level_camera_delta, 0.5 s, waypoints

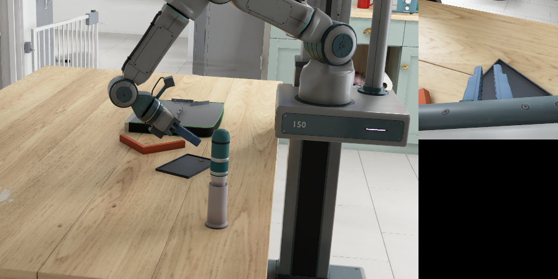R -14 525 1707, 81 57 15, 23 -6 -97, 16. Base. Camera 581, 1 29 96, 100 -4 0

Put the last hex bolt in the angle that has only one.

R504528485509512490500 B500500500
